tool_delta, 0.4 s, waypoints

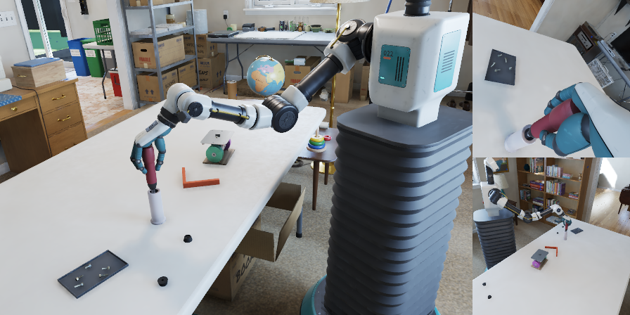R -268 495 1000, -5 100 -4, -93 -6 -36, 23, tips 15 30 124, 23 68 125, 6 69 125, -10 43 56, -22 42 51. Base. Camera 682, -2 43 90, 100 4 0

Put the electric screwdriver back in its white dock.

R500499510500500500485t502519494i499492498m501491497r500500500l500500500 B500500500
